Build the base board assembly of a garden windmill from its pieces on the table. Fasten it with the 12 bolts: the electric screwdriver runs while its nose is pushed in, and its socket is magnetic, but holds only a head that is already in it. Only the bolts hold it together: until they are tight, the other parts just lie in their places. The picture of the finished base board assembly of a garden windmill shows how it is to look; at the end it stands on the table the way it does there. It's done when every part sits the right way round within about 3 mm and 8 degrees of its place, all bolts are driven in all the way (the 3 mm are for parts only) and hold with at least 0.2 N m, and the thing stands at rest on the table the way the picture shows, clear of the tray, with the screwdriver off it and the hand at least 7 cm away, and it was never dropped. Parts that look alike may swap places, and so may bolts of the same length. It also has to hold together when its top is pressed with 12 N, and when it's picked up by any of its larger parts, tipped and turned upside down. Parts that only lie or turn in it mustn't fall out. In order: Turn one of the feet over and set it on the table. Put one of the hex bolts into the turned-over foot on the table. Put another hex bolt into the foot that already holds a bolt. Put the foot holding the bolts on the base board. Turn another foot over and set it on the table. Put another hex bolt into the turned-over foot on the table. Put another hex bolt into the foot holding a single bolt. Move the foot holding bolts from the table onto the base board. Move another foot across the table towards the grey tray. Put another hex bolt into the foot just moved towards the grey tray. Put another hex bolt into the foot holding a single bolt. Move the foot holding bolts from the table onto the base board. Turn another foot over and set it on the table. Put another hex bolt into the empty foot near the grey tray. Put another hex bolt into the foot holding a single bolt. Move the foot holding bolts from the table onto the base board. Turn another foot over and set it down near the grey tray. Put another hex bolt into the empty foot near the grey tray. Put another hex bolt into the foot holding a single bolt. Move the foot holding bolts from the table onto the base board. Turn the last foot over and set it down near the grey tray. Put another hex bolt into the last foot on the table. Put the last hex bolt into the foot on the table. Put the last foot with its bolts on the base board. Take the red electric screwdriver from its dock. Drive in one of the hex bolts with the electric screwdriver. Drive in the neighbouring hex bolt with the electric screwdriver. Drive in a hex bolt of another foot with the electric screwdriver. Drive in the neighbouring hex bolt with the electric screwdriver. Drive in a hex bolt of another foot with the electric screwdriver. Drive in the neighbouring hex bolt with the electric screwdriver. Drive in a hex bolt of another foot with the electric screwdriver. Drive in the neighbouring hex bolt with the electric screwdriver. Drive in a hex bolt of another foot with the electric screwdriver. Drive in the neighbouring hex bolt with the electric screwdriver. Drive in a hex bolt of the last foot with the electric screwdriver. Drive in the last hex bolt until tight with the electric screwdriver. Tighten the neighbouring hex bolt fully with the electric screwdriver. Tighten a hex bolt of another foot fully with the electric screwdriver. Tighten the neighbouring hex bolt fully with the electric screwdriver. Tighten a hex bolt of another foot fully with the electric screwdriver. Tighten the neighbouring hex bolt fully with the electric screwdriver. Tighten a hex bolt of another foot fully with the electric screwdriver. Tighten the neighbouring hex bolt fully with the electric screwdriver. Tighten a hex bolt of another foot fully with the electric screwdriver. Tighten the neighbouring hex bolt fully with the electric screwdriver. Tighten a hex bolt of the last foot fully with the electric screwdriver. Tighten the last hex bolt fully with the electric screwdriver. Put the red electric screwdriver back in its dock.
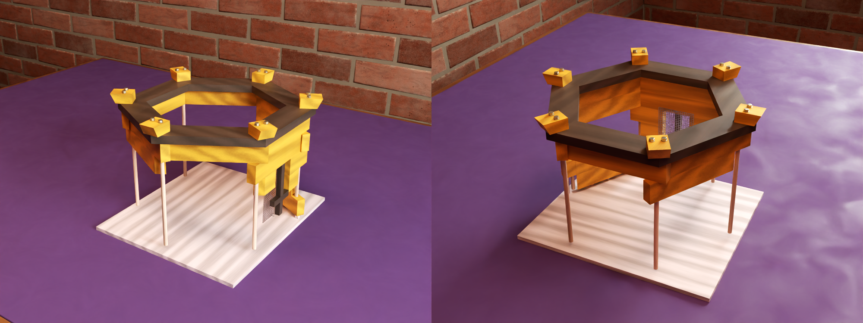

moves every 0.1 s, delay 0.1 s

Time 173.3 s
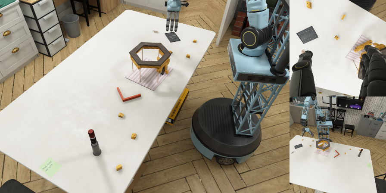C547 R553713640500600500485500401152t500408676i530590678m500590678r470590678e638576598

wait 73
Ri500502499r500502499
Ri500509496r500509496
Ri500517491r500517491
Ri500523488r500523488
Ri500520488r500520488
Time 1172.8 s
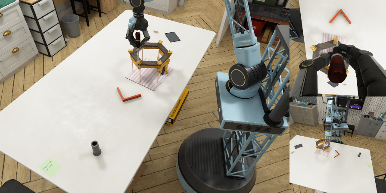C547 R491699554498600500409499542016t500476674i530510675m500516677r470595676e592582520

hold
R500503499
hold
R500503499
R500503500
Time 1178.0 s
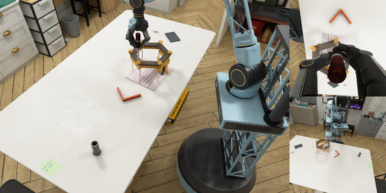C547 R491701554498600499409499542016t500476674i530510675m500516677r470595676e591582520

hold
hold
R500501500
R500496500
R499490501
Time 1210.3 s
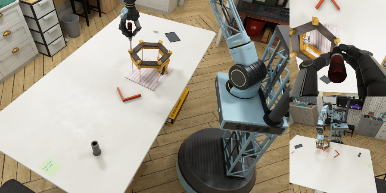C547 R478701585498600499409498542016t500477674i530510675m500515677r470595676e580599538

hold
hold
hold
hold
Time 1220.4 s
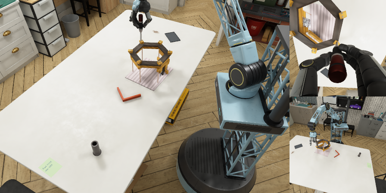C547 R495700610497600499409497542015t500477674i530510675m500515677r470595676e589601546

hold
hold
hold
R499504500
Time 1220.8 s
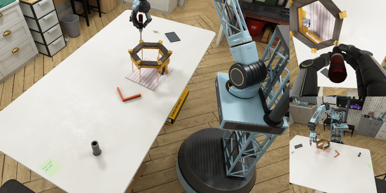C547 R495700610497600499409497542015t500477674i530510675m500515677r470595676e589601546

hold
hold
hold
R501503500
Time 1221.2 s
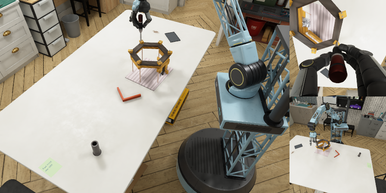C547 R495700610497600499409497542015t500477674i530510675m500515677r470595676e589601547

hold
R500504500
hold
hold
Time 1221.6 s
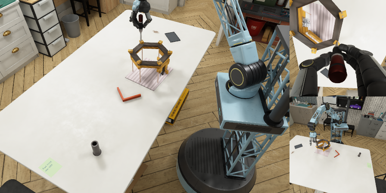C547 R495701610497600499409497542015t500477674i530510675m500515677r470595676e589601547

hold
hold
hold
hold
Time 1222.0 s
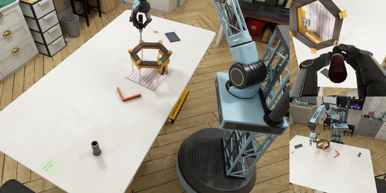C547 R495701610497600499409497542015t500477674i530510675m500515677r470595676e589601547

hold
hold
hold
R500503500
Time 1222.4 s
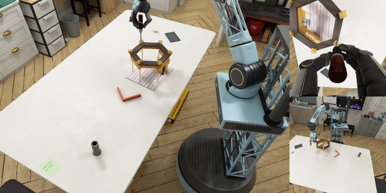C547 R495701610497600499409497542015t500477674i530510675m500515677r470595676e589601547

hold
hold
hold
hold
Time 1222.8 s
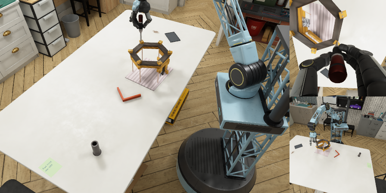C547 R495701610497600499409497542015t500477674i530510675m500515677r470595676e589601547

hold
hold
hold
hold
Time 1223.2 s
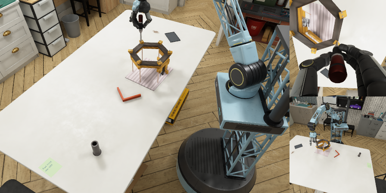C547 R495701610497600499409497542015t500477674i530510675m500515677r470595676e589601547

R500500500m500480492
R499496500
R500491500
R502486501m500480491e505497499
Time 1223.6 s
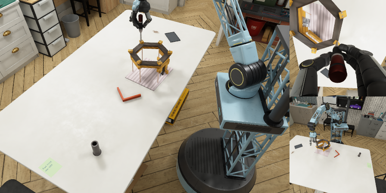C547 R495700611497600499409498542016t500477674i530511676m500516677r470595676e589601547

R506486502
R509493504
R507498503
R503499501
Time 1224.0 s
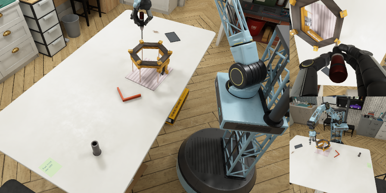C547 R498696612497600500409497542016t500477674i530511676m500516677r470595676e591600546

hold
hold
hold
hold
hold
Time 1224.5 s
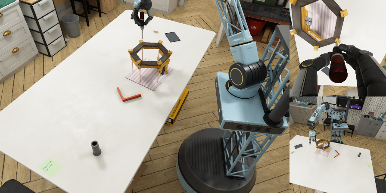C547 R498696612497600500409498542016t500477674i530511676m500516677r470595676e591600546

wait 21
R501499500
R501501500
R502502500501500501500
R501502499
R501501499i500488495
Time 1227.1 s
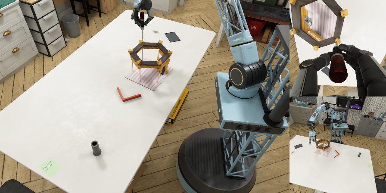C547 R498697612497600500409497542016t500477674i530511676m500516677r470595676e592599546

R500502500
R501502500
R501501500
R501501499
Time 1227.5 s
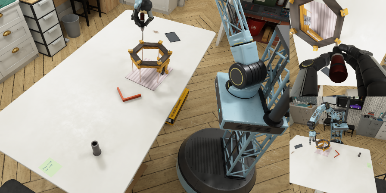C547 R498698612496600500409496542016t500477674i530511676m500516677r470595676e592599546

R500502500
R500503500
hold
R500504500
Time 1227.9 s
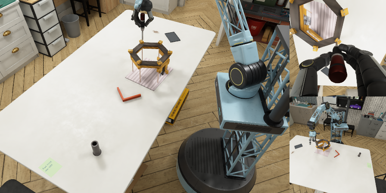C547 R499699612496600501409496542015t500477674i530511676m500515677r470595676e592599546

R500504500
R500504500
R500504500
hold
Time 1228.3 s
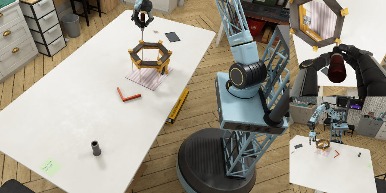C547 R499699612496600500409496542015t500477674i530510675m500515677r470595676e592600546

R501504499
R500504499
R500504500
R500504500
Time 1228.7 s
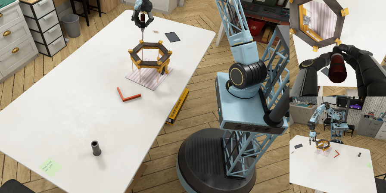C547 R499700612496600500409496542015t500477674i530510675m500515677r470595676e592600546

hold
hold
R500504500
hold
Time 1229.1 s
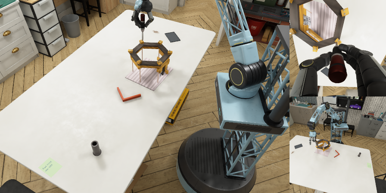C547 R499700612496600500409496542015t500477674i530510675m500515677r470595676e592600546

hold
hold
hold
hold
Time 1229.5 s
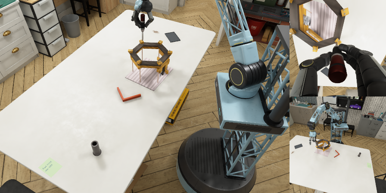C547 R499700612496600500409496542015t500477674i530510675m500515677r470595676e592600546

R499504501
hold
hold
hold
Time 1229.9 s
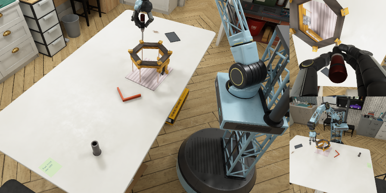C547 R499700612496600500409496542015t500477674i530510675m500515677r470595676e592600547

hold
hold
hold
hold
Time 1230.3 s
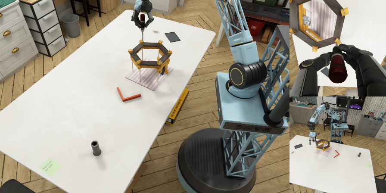C547 R499700612496600500409496542015t500477674i530510675m500515677r470595676e592600547

hold
hold
hold
hold
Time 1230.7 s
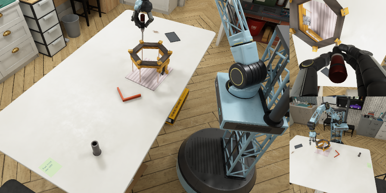C547 R499701612496600500409496542015t500477674i530510675m500515677r470595676e592600547

hold
hold
R500503500
hold
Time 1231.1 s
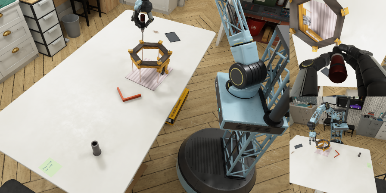C547 R499701612496600500409496542015t500477674i530510675m500515677r470595676e592600547

hold
hold
hold
hold
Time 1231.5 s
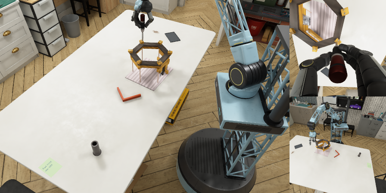C547 R499701612496600500409496542015t500477674i530510675m500515677r470595676e592600547

R500500500
R500495500
R503489499
R508482499
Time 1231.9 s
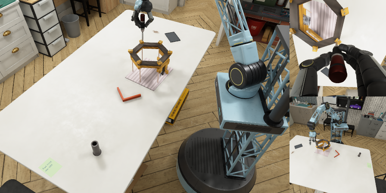C547 R499700612496600500409497542015t500477674i530511676m500515677r470595676e592600547

R519478498
R532483497i500488494
R542490497e531480488
R547496496
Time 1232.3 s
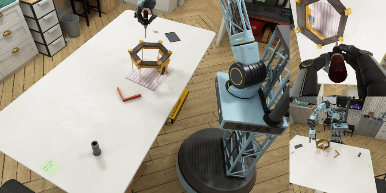C547 R506693611496600501409496542015t500477674i530511676m500515677r470595676e597594542

R544501497
R536504497
R527505498
R518507500
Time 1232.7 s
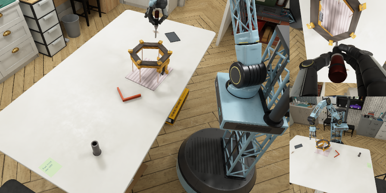C547 R524694610496600501409496542015t500477674i530510675m500515677r470595676e609587537

R510507500
hold
hold
hold
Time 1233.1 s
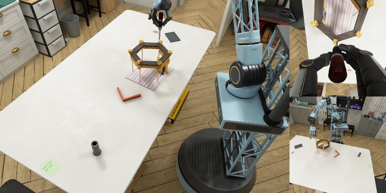C547 R529696609496600501409496542015t500477674i530510675m500515677r470595676e611586536

hold
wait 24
R500500500
R501501500
R501502500500500499500
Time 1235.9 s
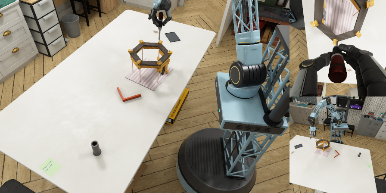C547 R529696609496600501409496542015t500477674i530510675m500515677r470595676e611586536

R501502500
R500502500
R500502500
R500501500
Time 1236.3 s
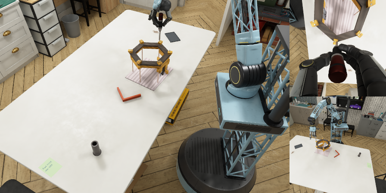C547 R529698610497600501409497542015t500477674i530510675m500515677r470595676e611586537

R500501499
hold
R500500500
R500501500
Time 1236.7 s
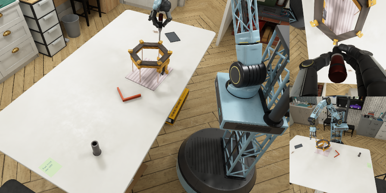C547 R529698609497600501409497542015t500477674i530510675m500515677r470595676e611586537

R500501500
Rt500519492
R500501500
hold
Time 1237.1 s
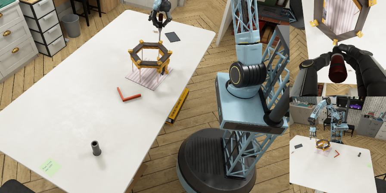C547 R529699610497600501409497542015t500477674i530510675m500515677r470595676e611586537

R500501500
hold
hold
hold
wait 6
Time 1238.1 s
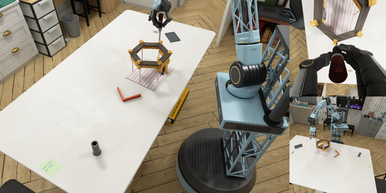C547 R529699610497600500409497542015t500477674i530510675m500515677r470595676e611587537

Rm500480491
hold
R500502500
hold
R500503500
R500504500
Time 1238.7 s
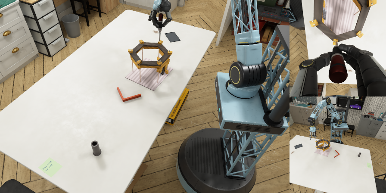C547 R529699610497600500409497542015t500477674i530511675m500515677r470595676e611587537

R500504500
R501504500
R501504500
R500504500
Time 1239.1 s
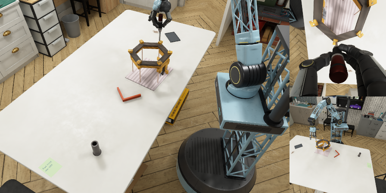C547 R529700610497600500409497542015t500477674i530511675m500515677r470595676e611587537

R500504500i500488495
hold
R501504499
hold
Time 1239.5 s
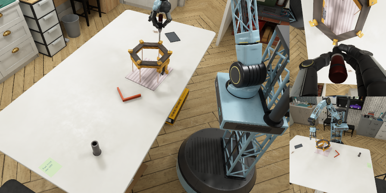C547 R529700610497600500409497542015t500477674i530510675m500515677r470595676e610587537

hold
R500503500
hold
hold
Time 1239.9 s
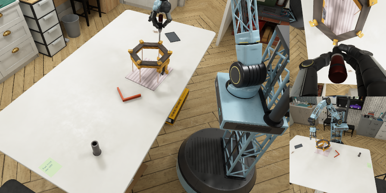C547 R529700610497600501409497542015t500477674i530510675m500515677r470595676e610587537

hold
R501504500
hold
hold
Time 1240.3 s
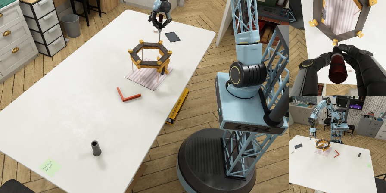C547 R529700610497600500409497542015t500477674i530510675m500515677r470595676e610587537

hold
hold
hold
R500504500
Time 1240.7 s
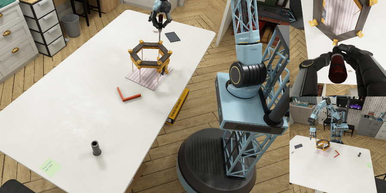C547 R529700610497600500409497542015t500477674i530510675m500515677r470595676e610587537

hold
hold
hold
hold
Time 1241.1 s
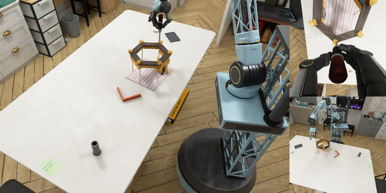C547 R529701610497600500409497542015t500477674i530510675m500515677r470595676e610587538

hold
hold
hold
hold
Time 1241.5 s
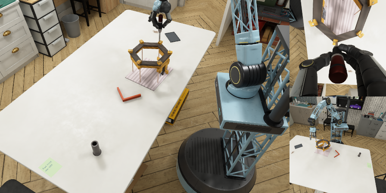C547 R529701610497600500409497542015t500477674i530510675m500515677r470595676e610587538

hold
hold
hold
hold
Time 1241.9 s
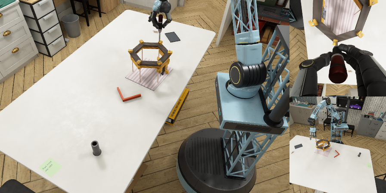C547 R529701610497600500409497542015t500477674i530510675m500515677r470595676e610587538

R500503499
hold
hold
hold
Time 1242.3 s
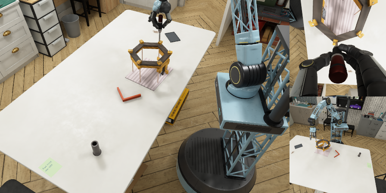C547 R529701610497600500409497542015t500477674i530511675m500515677r470595676e610587538

R501500500
R501497500
R502492499e504498499
R502487499
